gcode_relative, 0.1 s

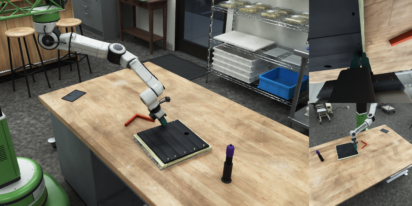R 712 -521 51, 46 -4 -88, 8 100 0, 12. Base. Camera -328 -1723 1077, 55 68 -49, 77 -63 -1

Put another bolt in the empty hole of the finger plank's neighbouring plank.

G91 G1 X0.4 Y1.3 Z5.0
